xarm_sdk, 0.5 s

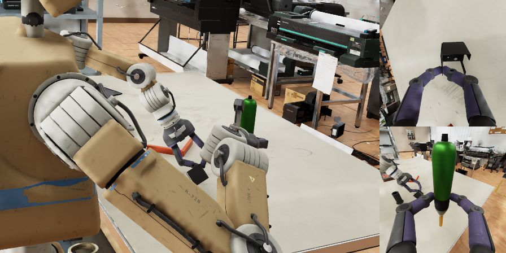R 474 -38 1048, 69 68 -25, 71 -71 1, 27, tips 0 -23 145, 0 20 146. L 547 272 845, 52 -31 -80, -80 16 -58, 0, tips 0 5 145, 0 -6 145. Base. Camera -187 -963 1457, 46 82 -33, 88 -46 8
right.set_servo_cartesian([473.7, -38.1, 1047.9, 178.6, -75.4, 46.3])
right.set_gripper_position(181)
right.move_thumb(0.0, -23.4, 145.2)
right.move_index(0.0, 20.1, 146.2)
left.set_servo_cartesian([547.4, 272.1, 845.3, -144.1, -9.4, -108.1])
left.set_gripper_position(0)
left.move_thumb(0.0, 4.7, 144.6)
left.move_index(0.0, -5.9, 145.5)
base.move(0.0, 0.0, 0.0)

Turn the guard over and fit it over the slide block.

right.set_servo_cartesian([473.6, -37.9, 1048.4, 178.9, -75.4, 46.0])
right.set_gripper_position(80)
right.move_thumb(0.0, 4.0, 133.3)
right.move_index(0.0, -19.6, 123.9)
left.set_servo_cartesian([518.3, 274.5, 857.2, -144.0, -38.7, -83.3])
left.move_thumb(0.0, -19.4, 129.5)
left.move_index(0.0, 31.0, 118.5)
